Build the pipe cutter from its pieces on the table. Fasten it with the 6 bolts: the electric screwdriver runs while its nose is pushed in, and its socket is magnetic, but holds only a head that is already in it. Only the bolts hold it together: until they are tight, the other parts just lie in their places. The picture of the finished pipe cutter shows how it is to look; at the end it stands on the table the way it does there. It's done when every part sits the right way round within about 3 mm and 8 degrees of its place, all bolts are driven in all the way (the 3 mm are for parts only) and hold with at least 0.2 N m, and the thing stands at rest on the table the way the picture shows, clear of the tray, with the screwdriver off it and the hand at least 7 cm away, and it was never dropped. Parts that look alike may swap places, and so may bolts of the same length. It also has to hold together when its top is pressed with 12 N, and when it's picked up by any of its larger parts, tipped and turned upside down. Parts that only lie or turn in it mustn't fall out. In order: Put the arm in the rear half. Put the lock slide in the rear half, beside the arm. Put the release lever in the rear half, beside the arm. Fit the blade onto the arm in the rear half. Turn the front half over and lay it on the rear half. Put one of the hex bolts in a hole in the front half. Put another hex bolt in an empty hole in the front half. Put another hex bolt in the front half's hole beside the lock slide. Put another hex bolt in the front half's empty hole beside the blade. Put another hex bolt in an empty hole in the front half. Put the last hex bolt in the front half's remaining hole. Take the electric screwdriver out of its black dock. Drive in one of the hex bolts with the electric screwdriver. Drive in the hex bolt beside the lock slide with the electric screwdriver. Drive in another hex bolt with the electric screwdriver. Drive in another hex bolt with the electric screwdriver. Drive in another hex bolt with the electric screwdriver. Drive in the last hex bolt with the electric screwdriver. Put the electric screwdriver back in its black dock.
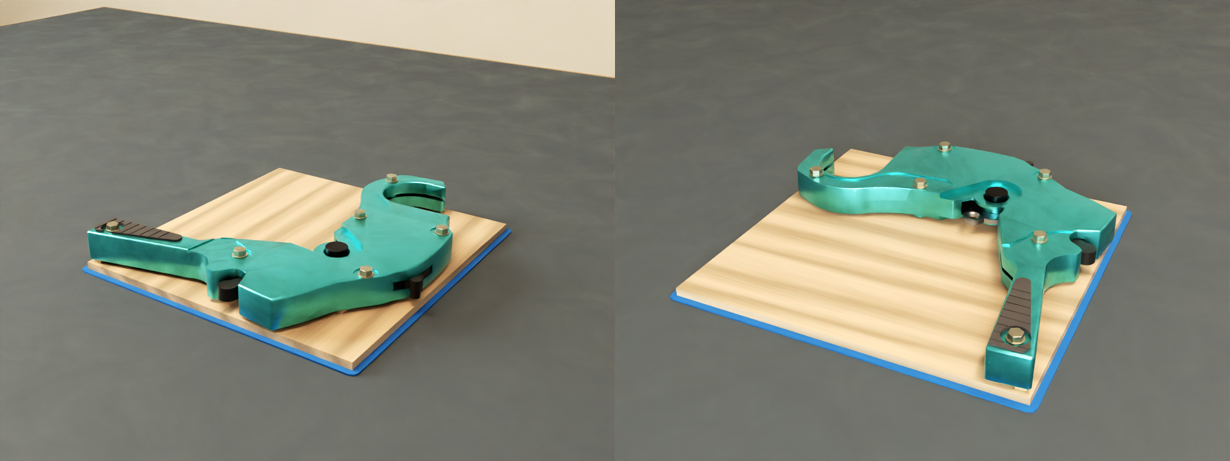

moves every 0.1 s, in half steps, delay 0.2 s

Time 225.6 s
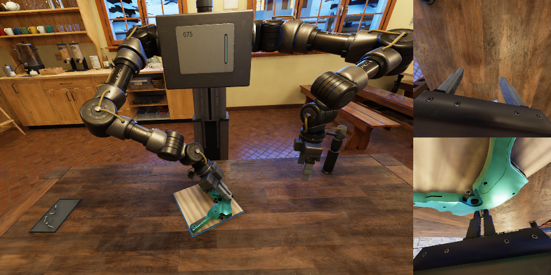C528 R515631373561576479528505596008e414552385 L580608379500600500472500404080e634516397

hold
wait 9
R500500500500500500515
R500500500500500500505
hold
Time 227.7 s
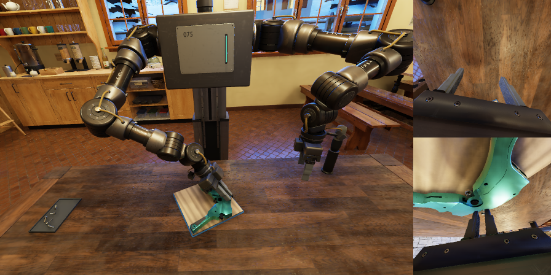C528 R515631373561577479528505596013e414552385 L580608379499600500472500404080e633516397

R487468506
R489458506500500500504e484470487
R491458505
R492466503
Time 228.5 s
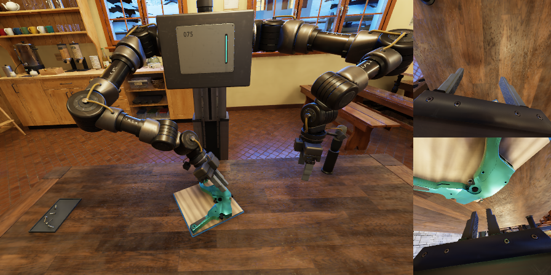C528 R511620374561577478528505596019e409545383 L580608379499600500472500404080e633516397

hold
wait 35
R490500500501500502500
R466500499502500509500
R438500496501500514500
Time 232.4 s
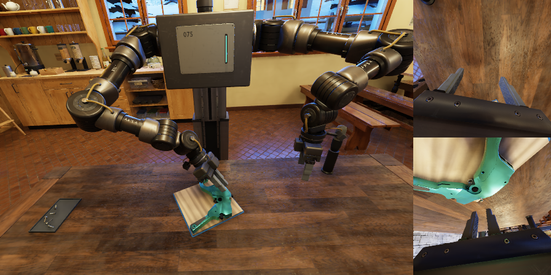C528 R510620374560577479528505596019e408545383 L580608379499600500472500404080e633516397

R415502496502498522500e465458492
R399504498501498527500
R395504496502498529500e465450492
R394508497502498529500
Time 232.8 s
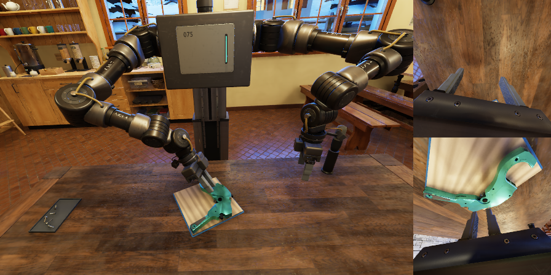C528 R494621373549585480526508596019e401537381 L580608379499600500472500404080e633516397

R391508497502496529500
R389506498502496529500e468456502
R385506496505498529500
R385506494505498529500
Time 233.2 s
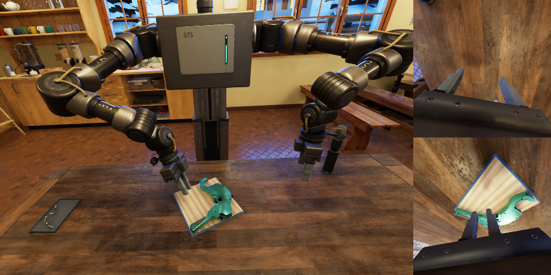C528 R471622372531593481522512597019e393528382 L580608379499600500472500404080e634516397

R385508494505498529500e474466505
R387508492505496529500
R388506494505496529500
R389504495505498529500
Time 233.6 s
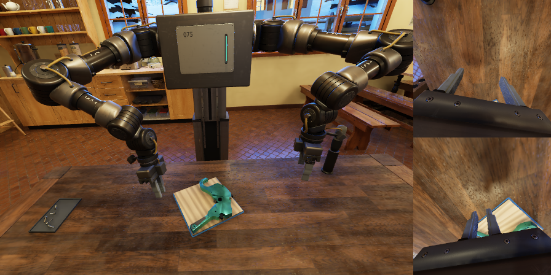C528 R446623371511598485517513598019e387521383 L580608379499600500472500404080e633516397

R389502498505498529500e482476506
R389502498505498529500
R389502498507496528500e474500518
R388502500507496528500
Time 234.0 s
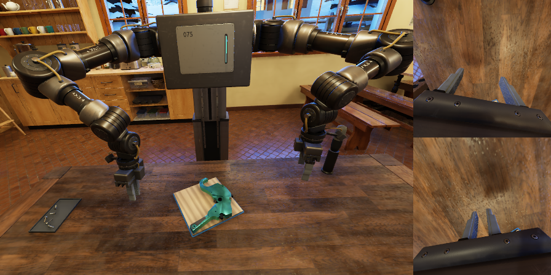C528 R423624370491599488513513598019e382516385 L580608379499600500472500404080e633516397

R389502501507498528500
R389500495507498528500e480504516
R387500495507498528500
R389500495507498528500
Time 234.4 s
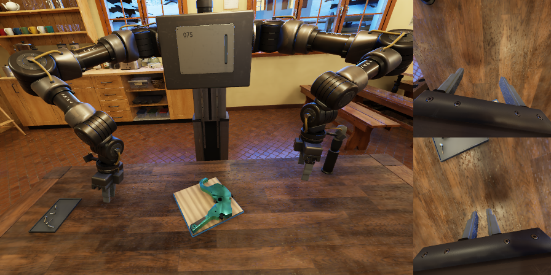C528 R399624369472596493508510599019e376517389 L580608379500600500472500404080e634516397

R391498494507498528500
R393496493507496528500
R391496494508496527500
R391496497509498528500
